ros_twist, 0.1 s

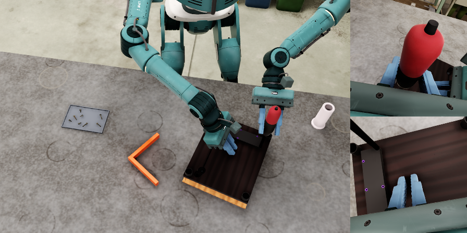R 652 -5 826, 28 47 -83, 87 -50 1, 11. L 665 84 948, 84 -19 -50, -22 -97 -1, 34. Base. Camera 1154 -239 1830, -54 6 -84, 10 100 0

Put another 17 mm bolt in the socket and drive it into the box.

right_twist: {linear: {x: 0.000, y: 0.000, z: 0.000}, angular: {x: 0.00, y: 0.00, z: 0.00}}
right_gripper: {position: 0.011}
left_twist: {linear: {x: -0.003, y: -0.001, z: 0.044}, angular: {x: 0.00, y: 0.00, z: 0.00}}
left_gripper: {position: 0.010}
cmd_vel: {linear: {x: 0.000, y: 0.000}, angular: {z: 0.00}}
